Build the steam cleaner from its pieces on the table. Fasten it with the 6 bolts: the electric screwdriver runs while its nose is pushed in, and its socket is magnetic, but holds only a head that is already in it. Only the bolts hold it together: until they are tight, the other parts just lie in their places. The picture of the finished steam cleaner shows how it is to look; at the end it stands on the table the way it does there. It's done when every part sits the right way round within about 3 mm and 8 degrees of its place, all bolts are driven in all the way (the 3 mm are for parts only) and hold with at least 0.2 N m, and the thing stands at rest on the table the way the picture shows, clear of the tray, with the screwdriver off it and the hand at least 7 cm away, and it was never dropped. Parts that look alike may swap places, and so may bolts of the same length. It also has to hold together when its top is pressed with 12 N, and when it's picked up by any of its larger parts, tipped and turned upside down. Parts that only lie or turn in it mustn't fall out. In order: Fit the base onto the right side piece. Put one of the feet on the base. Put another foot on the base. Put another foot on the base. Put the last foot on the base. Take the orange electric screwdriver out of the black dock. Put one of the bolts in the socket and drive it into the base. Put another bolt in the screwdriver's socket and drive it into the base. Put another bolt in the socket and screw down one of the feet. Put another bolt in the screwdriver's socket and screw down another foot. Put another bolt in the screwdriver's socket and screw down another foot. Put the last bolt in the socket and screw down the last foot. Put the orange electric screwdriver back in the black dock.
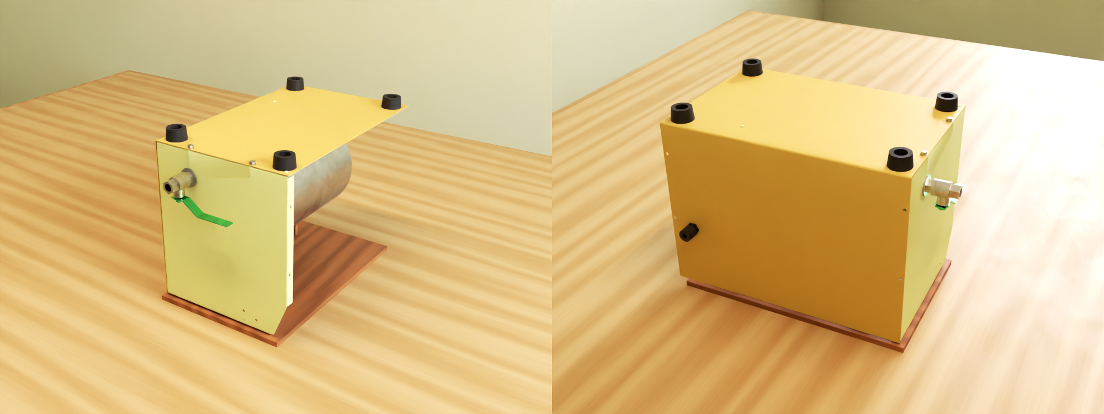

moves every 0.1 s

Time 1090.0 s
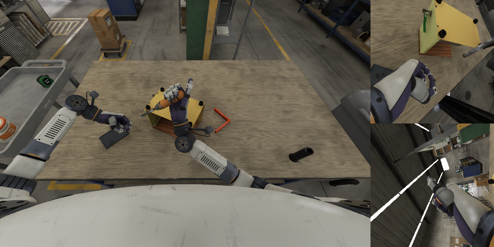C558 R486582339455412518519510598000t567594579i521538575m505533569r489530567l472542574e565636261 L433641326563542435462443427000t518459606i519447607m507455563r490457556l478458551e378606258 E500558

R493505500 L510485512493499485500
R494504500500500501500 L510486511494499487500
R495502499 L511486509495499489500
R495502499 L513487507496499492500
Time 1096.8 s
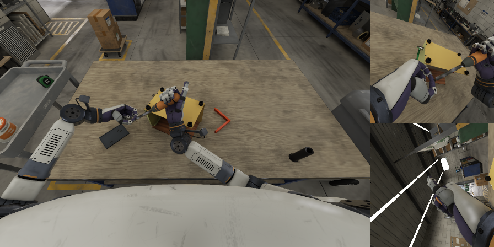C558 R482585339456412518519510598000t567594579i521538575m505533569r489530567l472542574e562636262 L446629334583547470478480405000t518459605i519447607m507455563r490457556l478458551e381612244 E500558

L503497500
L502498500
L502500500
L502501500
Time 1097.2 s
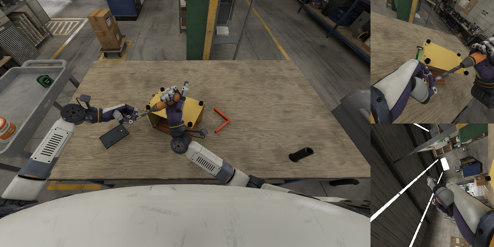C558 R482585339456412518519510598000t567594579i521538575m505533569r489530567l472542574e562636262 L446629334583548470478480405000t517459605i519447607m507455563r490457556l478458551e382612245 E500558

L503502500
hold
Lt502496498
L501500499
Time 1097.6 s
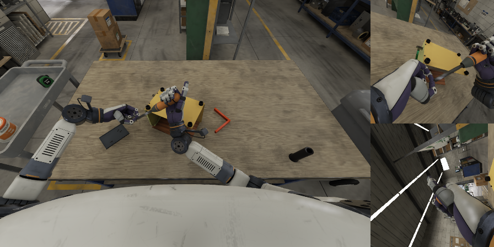C558 R482585339455412518519510598000t567594579i521538575m505533569r489530567l472542574e562636262 L447630334583547471478480405000t518459605i519447607m507455563r490457556l478458551e382612245 E500558

hold
Li500503499
hold
Lt502495497
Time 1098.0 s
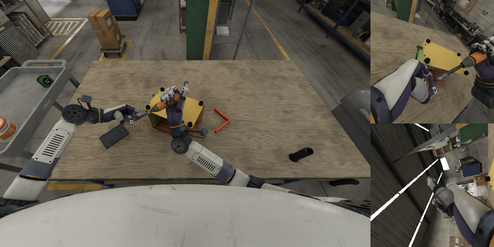C558 R482585339455412518519510598000t567594579i521538575m505533569r489530567l472542574e563636262 L447630334583547471478480405000t517459605i519447607m507455563r490457556l478458551e382612245 E500558

L501500500505496500500i501504498
L501499500511492501500t502494497
L501499498515489503500
L501498498516488505500
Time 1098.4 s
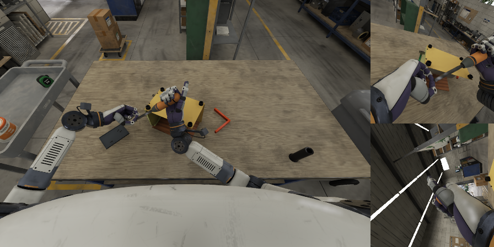C558 R482585339455412518519510598000t567594579i521538575m505533569r489530567l472542574e563636262 L447630334584553487489493401000t518459605i519447607m507455563r490457556l478458551e383614238 E500558

L501499498516487505500
L501499499516486505500
L500499499516486506500
L500498498516486506500
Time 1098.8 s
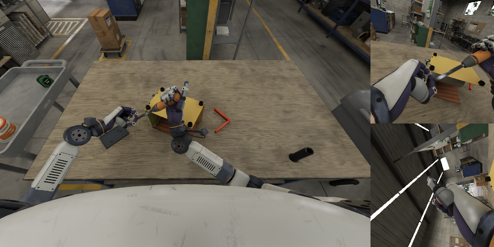C558 R482585339455412517519510598000t567594579i521538575m505533569r489530567l472542574e563636262 L447630335579559514506515401000t518459606i519447607m507455563r490457556l478458551e387616227 E500558

L501498498516486504500
L501499499516487502500
L501500499517488501500
L501500499517489501500
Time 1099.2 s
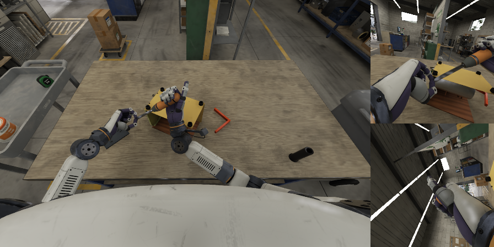C558 R482585339455412517519510598000t567594579i521538575m505533569r489530567l472542574e562636262 L447629336574556537520534408000t518459606i519447607m507455563r490457556l478458551e397621216 E500558

L501500498517488501500
L501500499517488502500
L502500499517488502500
L502501499517488501500
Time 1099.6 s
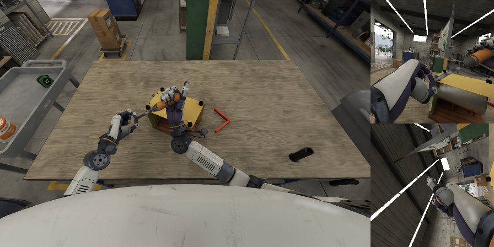C558 R482585339455412517519509598000t567594579i521538575m505533569r489530567l472542574e562636262 L446629336564545563534556425000t518459606i519447607m507455563r490457556l478458551e403622209 E500558

L501501498516487501500
L501500498515486502500
L502500498515485503500
L503500498514484502500
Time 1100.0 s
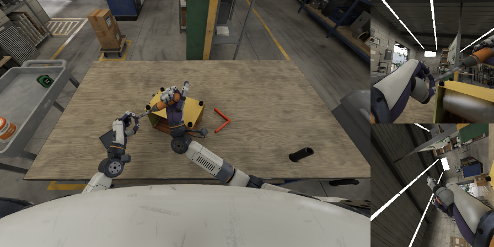C558 R482585339455412517519510598000t567594579i521538575m505533569r489530566l472542574e563636262 L446628336551533579544569443000t518459606i519447607m507455563r490457556l478458551e406624207 E500558

L503500499507485502500e537514493
L503499499499486501500
L503499498494487501500
L502498497492488500500
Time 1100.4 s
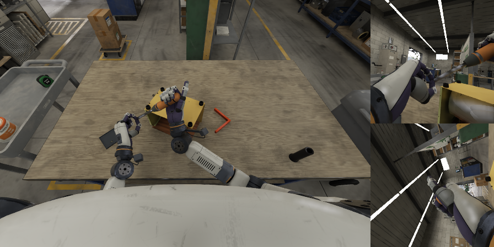C558 R482584339455412517519510598000t567594579i521538575m505533569r489530566l472542574e563636262 L446628336532533589554571454000t518459606i519447607m507455563r490457556l478458551e426629203 E500558

L502498497494492500500
L501500499
R498501500 L501501500
hold
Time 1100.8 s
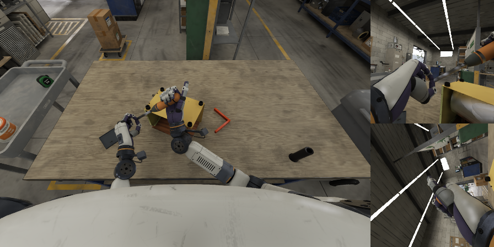C558 R482585339455412518519510598000t567594579i521538575m505533569r489530566l472542574e563636262 L446629336527536589556569454000t518459606i519447607m507455563r490457556l478458551e441630200 E500558

hold
hold
hold
L501499500
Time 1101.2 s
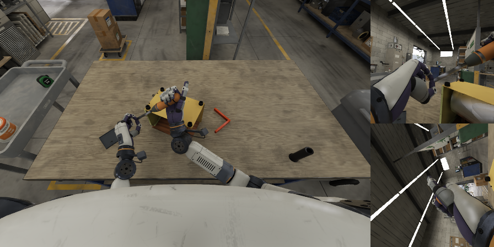C558 R482585339455412518519510598000t567594579i521538575m505533569r489530566l472542574e562636262 L446629336527536589556569454000t518459606i519447607m507455563r490457556l478458551e441630200 E500558

Lt503494496
hold
Lt502495497
Li500503498
Lt502496497
L500500499t502497498i500502499
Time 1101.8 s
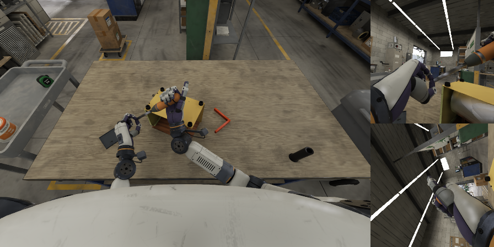C558 R482585339455412518519510598000t567594579i521538575m505533569r489530566l472542574e562636262 L446629336527536589556569454000t517459606i519446607m507455563r490457556l478458551e441630200 E500558

L498501499m500500501r500501500l500500501
L497502499r500501501
L496503500m500500502
R500498500500500501500 L495504500t500498498i500502499r500500501l501501501
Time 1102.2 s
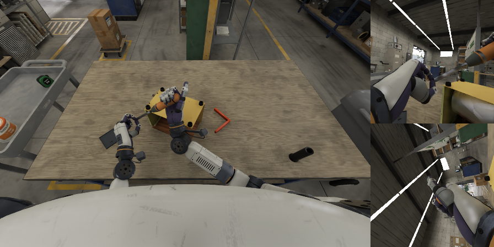C558 R482585339455412518519510598000t567594579i521538575m505533569r489530566l472542574e562636262 L445629336528536589556569454000t519459606i519446607m507455563r490458557l478458552e439630200 E500558

L494504500m500500502r500500501l501501501
L495504499
L496503499r500500501
Lt499499500l500500501
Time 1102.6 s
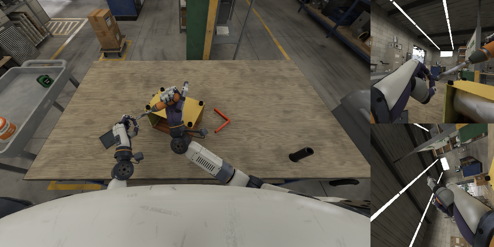C558 R482585339456412518519510598000t567594579i521538575m505533569r489530566l472542574e562636262 L443631335527536589556569454000t518458604i519447607m507456565r490458558l478459553e436629200 E500558

hold
hold
Lt500499500
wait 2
Lm500500501
Li500502499
hold
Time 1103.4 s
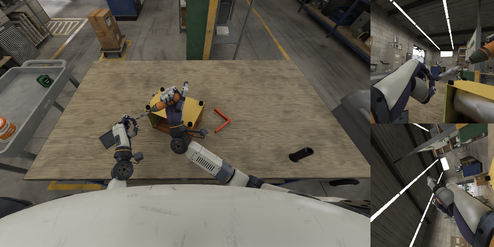C558 R482585339456412518519510598000t567594579i521538575m505533569r489530566l472542574e562636262 L443631335527536589556569454000t518458605i519447607m507456566r490458559l478459553e435629200 E500558

hold
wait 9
Lt500500501i500501499m500500501r500501501l501500501
Lt500504501i500497500m500501503r500500502l501501502
Lt500508501i499493500m500500504r500503504l500501503
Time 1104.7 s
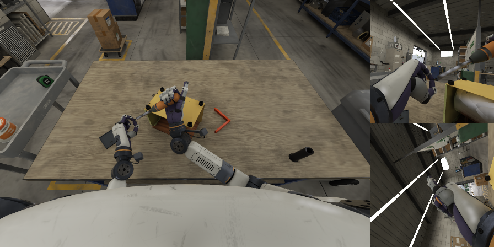C558 R482585339456412518519510598000t567594579i521538575m505533569r489530566l472542574e562636262 L443631335527536589556569454000t518460605i519446607m507456568r490458560l479460555e435629200 E500558

Lt500509501i499492500r500502504
Li499495501m500500502r500502504
Lm500500502r500500502l500500502
Lm500500502r500500502
Lm499500502
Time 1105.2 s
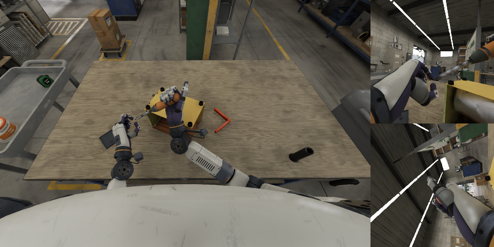C558 R482585339456412518519510598000t567594579i521538575m505533569r489530566l472542574e562636262 L443631335527536589556569454005t518467606i518439608m507456571r490460565l478460557e435629200 E500558

Lm499500502r500499501l501500501
Lm500500502l501501502
Ll500500501
Lm500500501l500500501
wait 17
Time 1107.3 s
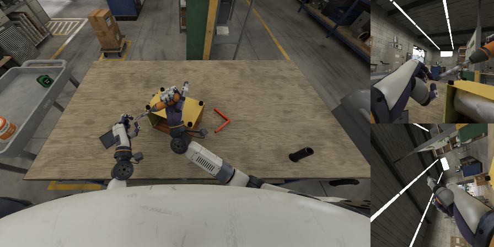C558 R482585339456412518519510598000t567594579i521538575m505533569r489530566l472542574e562636262 L443631335527536589556569454005t518467606i518439608m506456574r490460566l479461560e435629200 E500558

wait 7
R500498500 L499501500
R505493500 L495504501499502502500
R509487501500499499500 L490508502497504503500
R505480503502498496500 L489509505495507506500
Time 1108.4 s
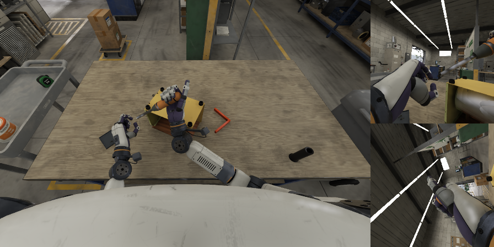C558 R484582339455412517518510598000t567594579i521538575m505533569r489530566l472542574e563636262 L441632336529539588553570452005t518467606i518439608m506456574r490460566l479461560e432629201 E500558

R497475505503496492500 L491509508493509509500
R489472506504495490500 L494508510492511511500
R485471506504494489500 L495507511492511511500
R482473505504494489500 L495505511491511511500
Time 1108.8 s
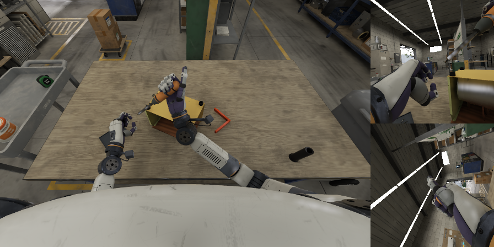C558 R480573341444418510513503599000t567594579i521538575m505533569r489530566l472542574e565634267 L438636339534551579536570439005t518467606i518439608m506456574r490460566l479461560e426630205 E500558

R481474504504494488500m500503493 L495505510491512511500
R481478504504494488500 L495503510491512511500
R481480504504494488500 L494503511491512511500
R481484505504494488500 L495501511491511511500
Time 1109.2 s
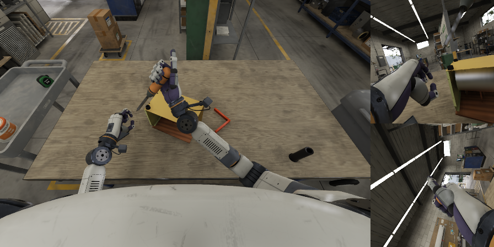C558 R472564343431428500504496600000t567594579i521538575m505533569r489530566l472542574e563632274 L436638343537566566515565426005t518467606i518439608m506456574r490460566l479461560e421632212 E500558

R482485505504494488500 L496500510492512511500
R481488505504494488500 L496498510492512511500
R481489505504494488500 L495497511491512511500
R481491506505494488500 L495496511491512511500
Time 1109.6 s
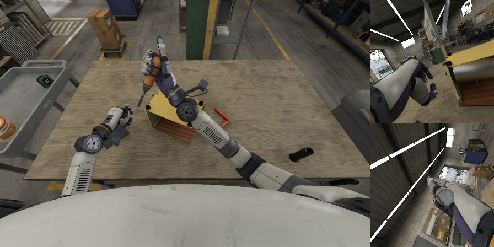C558 R464559344421440490494491599000t567594579i521538575m505533569r489530566l472542574e561628281 L434639347536578551493557418005t518467606i518439608m506456574r490460566l479461560e409630223 E500558

R481493506505494488500 L496495511491512512500e472491532
R481496506504494488500 L497493511491512511500
R481498505504494488500 L498492511492511511500
R481500505504494487500 L497491511492512511500
